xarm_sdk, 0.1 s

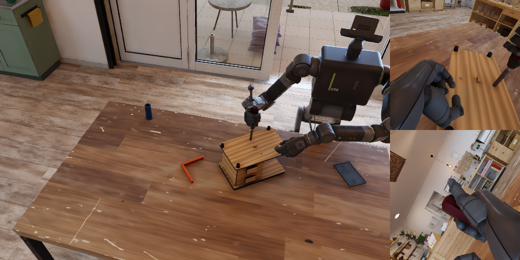R 443 -377 1108, 60 75 27, 76 -64 9, 0, tips 67 96 77, 21 34 81, 5 28 68, -11 27 63, -27 38 72. L 461 -284 970, -36 -65 -67, -87 49 0, 6, tips 17 -32 106, 18 -62 108, 6 -44 74, -10 -41 65, -21 -39 59. Base. Camera 1574 -375 2065, -70 -20 -69, -27 96 -1
right.set_servo_cartesian([443.0, -377.1, 1107.8, 17.7, -73.3, -147.2])
right.set_gripper_position(0)
right.move_thumb(67.2, 95.8, 77.1)
right.move_index(20.8, 33.6, 81.4)
right.move_middle(5.3, 27.9, 67.9)
right.move_ring(-11.1, 26.8, 63.2)
right.move_little(-27.1, 37.7, 71.8)
left.set_servo_cartesian([461.4, -284.4, 969.7, -179.8, -47.8, -119.7])
left.set_gripper_position(51)
left.move_thumb(17.1, -32.3, 106.1)
left.move_index(18.0, -62.3, 107.8)
left.move_middle(6.0, -43.8, 73.8)
left.move_ring(-9.6, -40.7, 65.5)
left.move_little(-21.2, -38.5, 59.5)
base.move(0.0, 0.0, 0.0)

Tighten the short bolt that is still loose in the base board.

right.set_servo_cartesian([443.2, -377.6, 1104.2, 16.8, -73.3, -146.4])
right.move_thumb(64.4, 95.2, 80.3)
right.move_index(21.0, 33.0, 75.4)
right.move_middle(5.5, 29.6, 61.2)
right.move_ring(-11.6, 28.7, 57.2)
right.move_little(-27.2, 38.2, 69.1)
left.set_servo_cartesian([461.7, -284.5, 969.5, -179.9, -47.8, -119.6])
left.set_gripper_position(47)
left.move_index(18.0, -61.9, 107.7)
left.move_middle(6.2, -43.2, 73.1)
left.move_ring(-9.6, -40.7, 65.6)
left.move_little(-20.8, -38.7, 58.9)
base.move(0.1, 0.0, 0.0)
